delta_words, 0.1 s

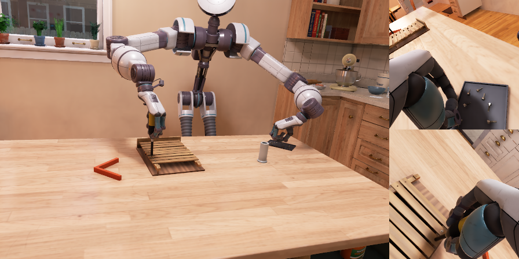R -147 396 1231, -12 99 6, 58 11 -80, 20, tips 22 39 153, 34 78 154, 9 80 154. L 495 508 1573, -7 98 16, 99 5 11, 0, tips 24 -50 133, 28 -64 135, 9 -54 88. Base. Camera 539, 2 29 96, 100 -8 0

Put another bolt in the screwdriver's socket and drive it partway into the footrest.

R right 1 down 3 near 1 tipaway 0 close 14t502523492i498491498m499487495 L right 0t500498499i500500499m500500500 B500500500
